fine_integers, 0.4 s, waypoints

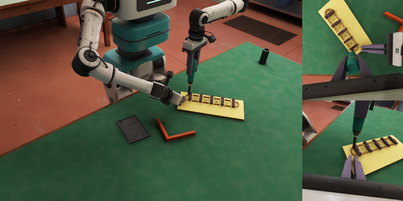R 370 -9 29, -13 76 -64, 99 17 0, 8. L 358 53 162, 0 0 -100, 17 -99 0, 35. Base. Camera 1063 -785 854, -59 50 -63, 63 77 1
37046,-931,2889,-15269,-18132,-7156,827,35827,5317,16242,31298,2700,18,3457,0,0,0

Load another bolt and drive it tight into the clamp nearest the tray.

36981,-1047,2499,-15330,-18159,-7054,913,35892,5394,15742,31298,2689,4,2422,2,2,0
